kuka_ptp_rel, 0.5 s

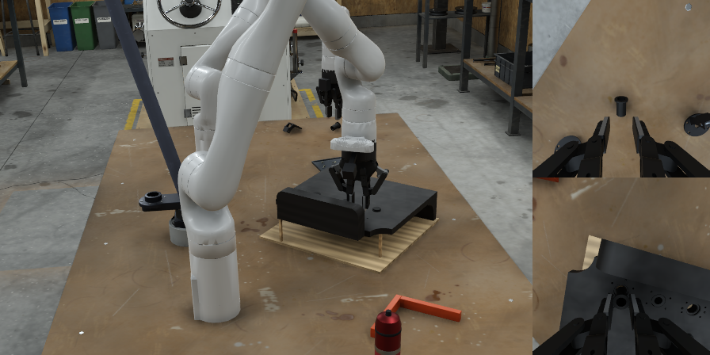R joints 22 26 -14 112 9 43 24, 384 -119 127, 0 0 -100, -91 41 0, 22. L joints -35 48 16 82 -15 53 14, 459 715 67, 0 0 -100, 65 -76 0, 32. Camera 100 -1606 814, 5 92 -38, 100 -7 -4

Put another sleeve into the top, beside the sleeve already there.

R: PTP_REL {A1 -0.20, A2 0.15, A3 0.04, A4 0.15, A5 0.07, A6 -0.29, A7 0.16}
R: GRIP(0.0)
